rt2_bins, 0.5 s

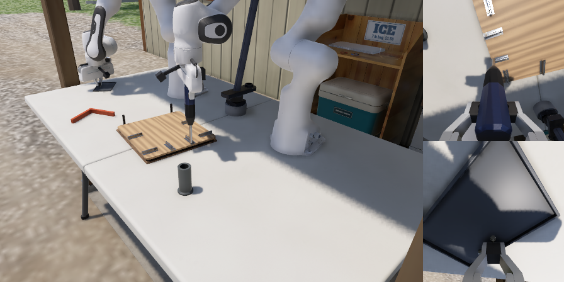R 348 -750 20, 0 0 -100, 98 20 0, 0. L 360 143 219, 0 -1 -100, -37 -93 1, 33. Camera 945 966 587, -56 -67 -48, -77 64 0

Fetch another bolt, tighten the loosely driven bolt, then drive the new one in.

0 126 138 128 128 128 128 255 127 128 126 128 128 128 255
